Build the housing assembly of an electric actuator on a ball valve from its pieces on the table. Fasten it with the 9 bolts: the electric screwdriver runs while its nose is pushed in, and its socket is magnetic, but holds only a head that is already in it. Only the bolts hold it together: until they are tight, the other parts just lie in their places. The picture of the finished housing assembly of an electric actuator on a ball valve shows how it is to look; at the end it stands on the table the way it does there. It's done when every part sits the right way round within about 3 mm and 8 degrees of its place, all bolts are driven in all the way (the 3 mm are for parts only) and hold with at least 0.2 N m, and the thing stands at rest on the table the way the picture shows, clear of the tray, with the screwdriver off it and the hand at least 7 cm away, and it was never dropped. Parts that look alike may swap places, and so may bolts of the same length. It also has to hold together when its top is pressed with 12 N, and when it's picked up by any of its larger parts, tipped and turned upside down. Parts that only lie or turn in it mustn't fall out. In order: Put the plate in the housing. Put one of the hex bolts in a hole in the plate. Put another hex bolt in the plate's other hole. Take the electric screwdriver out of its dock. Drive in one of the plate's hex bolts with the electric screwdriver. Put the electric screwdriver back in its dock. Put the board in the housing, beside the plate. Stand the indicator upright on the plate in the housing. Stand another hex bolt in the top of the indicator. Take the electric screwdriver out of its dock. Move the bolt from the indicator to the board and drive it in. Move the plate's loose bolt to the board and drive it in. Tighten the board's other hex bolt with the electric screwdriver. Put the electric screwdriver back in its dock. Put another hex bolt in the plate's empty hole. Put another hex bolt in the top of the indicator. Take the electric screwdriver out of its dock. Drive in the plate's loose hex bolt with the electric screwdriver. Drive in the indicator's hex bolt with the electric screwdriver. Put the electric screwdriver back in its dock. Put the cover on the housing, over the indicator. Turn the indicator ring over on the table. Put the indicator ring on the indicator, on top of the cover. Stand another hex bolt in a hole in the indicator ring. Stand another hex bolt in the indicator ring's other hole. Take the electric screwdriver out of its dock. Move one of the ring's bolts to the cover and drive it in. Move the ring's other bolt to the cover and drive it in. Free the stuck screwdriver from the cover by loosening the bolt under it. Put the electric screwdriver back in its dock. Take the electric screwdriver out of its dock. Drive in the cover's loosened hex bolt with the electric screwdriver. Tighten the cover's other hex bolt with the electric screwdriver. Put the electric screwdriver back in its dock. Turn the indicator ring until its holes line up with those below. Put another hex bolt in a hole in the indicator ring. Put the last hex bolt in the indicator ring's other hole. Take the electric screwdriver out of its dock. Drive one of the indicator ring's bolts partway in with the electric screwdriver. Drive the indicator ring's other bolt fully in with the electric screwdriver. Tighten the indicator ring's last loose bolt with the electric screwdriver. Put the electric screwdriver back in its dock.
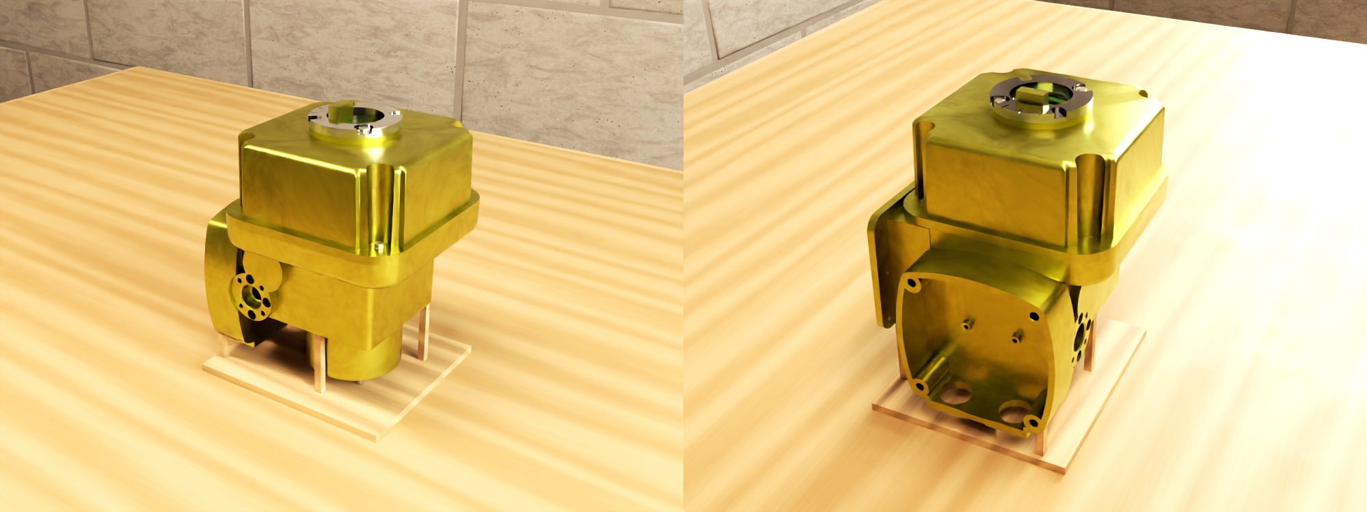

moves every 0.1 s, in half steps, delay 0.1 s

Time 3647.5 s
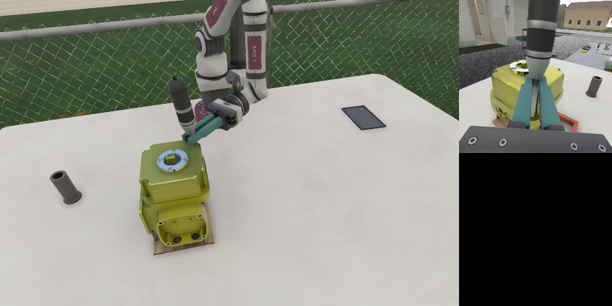C541 R473589365432509427427505569009

hold
hold
hold
hold
hold
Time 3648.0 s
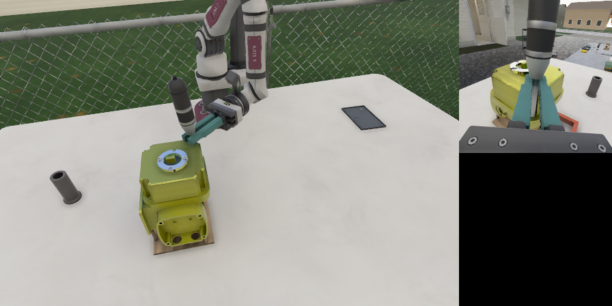C541 R473589365432509427428504569009

hold
hold
hold
hold
hold
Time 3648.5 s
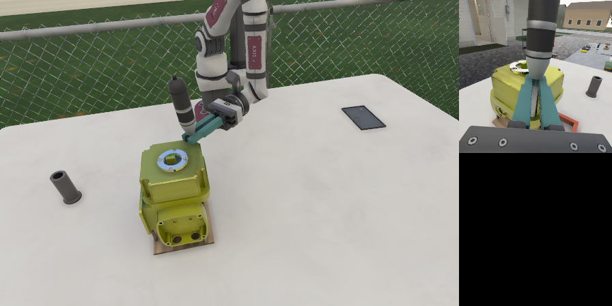C541 R473589365432509427428504569009

hold
hold
hold
hold
hold
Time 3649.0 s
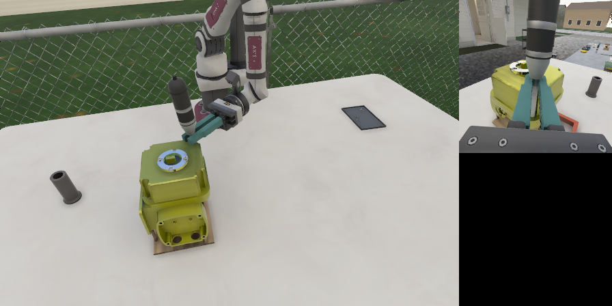C541 R473589365432508427428505569009

hold
hold
hold
hold
R497500499500500500515
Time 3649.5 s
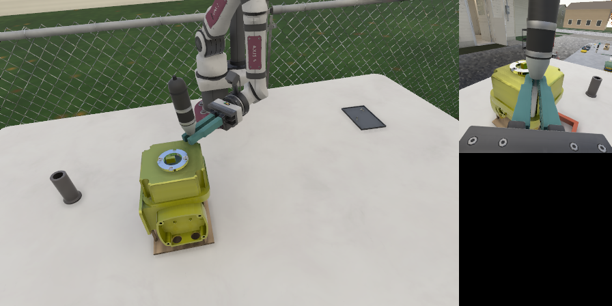C541 R473589365432509428428504569009

R497500499500500500513
hold
hold
R500500500501506502500
R497500504501520502500
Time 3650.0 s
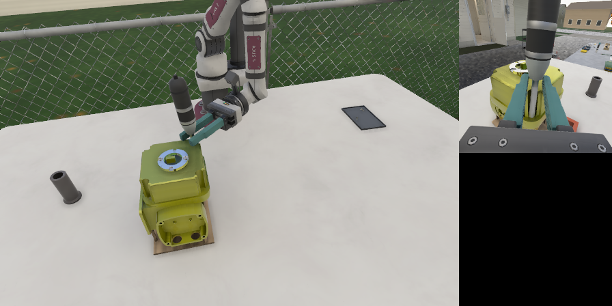C541 R472589365431509428428504569022

R498500505501532502500
R498500505501538502500
R497500504503538501500
R497500504503538501500
R498500505503538501500
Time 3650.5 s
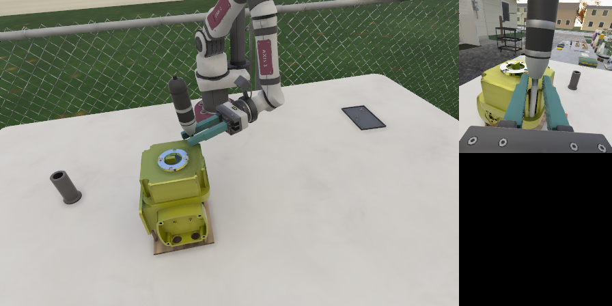C541 R472589366413509452452502587022

R499500507501538502500
R499500507501536502500
R498502505503536501500
R497500506502538499500
R498500505502538499500
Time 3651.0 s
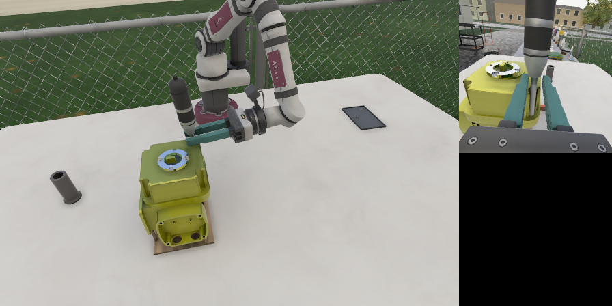C541 R472590368402509484484500599022

R498498505503536501500
R501498506501536502500
R501498506501536502500
R501498506503536501500
R500500504502532499500
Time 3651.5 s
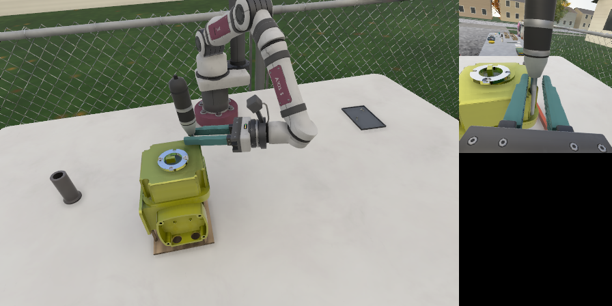C541 R472589369402510519518498598022

R499502503500518500500
hold
hold
R500500500500500500478
hold
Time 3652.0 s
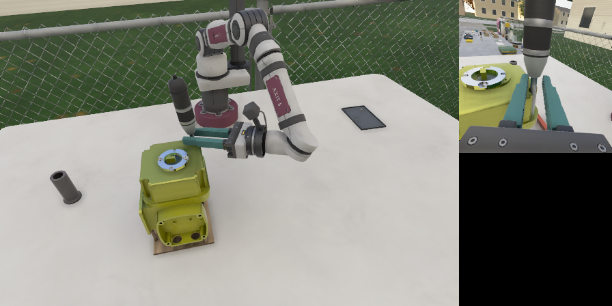C541 R472590370405510530530497595022

hold
hold
hold
hold
R500498500503494501500
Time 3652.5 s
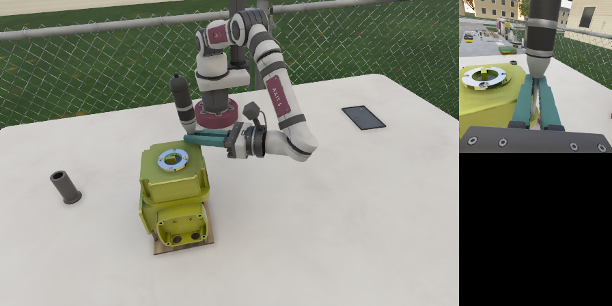C541 R472590370405510530530498595009

R501498497503480501500
R500500496500466500500
R500500496500462500500
R502500495502464499500
R502498495502464499500
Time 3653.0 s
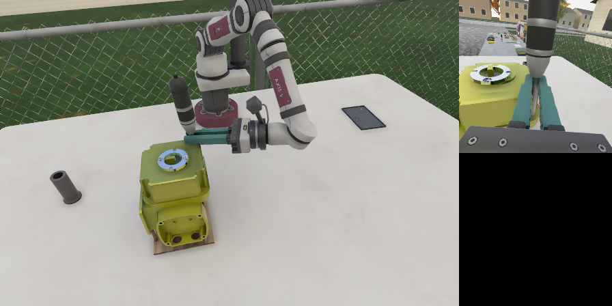C541 R472590369401509506506498600009

R502498495502462499500
R502498495501462502500
R502498495501464502500
R503498496501464502500
R503498496501464502500
